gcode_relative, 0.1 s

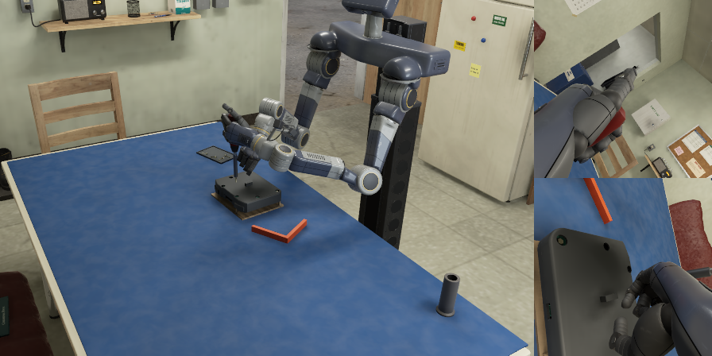R 507 -31 856, 24 -23 -94, 66 75 -2, 4, tips 18 33 106, 18 61 108, 7 43 74, -10 40 66, -21 39 60. L 568 -39 1082, -22 -94 26, -97 18 -17, 0, tips 68 -94 79, 22 -47 90, 5 -37 80, -11 -31 68, -28 -39 73. Base. Camera 1361 1496 1728, -46 -76 -45, -86 51 2

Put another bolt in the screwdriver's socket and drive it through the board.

T1 G91 G1 X1.4 Y-9.1 Z-1.6 A0.9 B2.3 C-3.3 S4.0
T2 G91 G1 X0.6 Y-7.5 Z-0.9 A0.0 B-0.1 C-1.1 S0.2
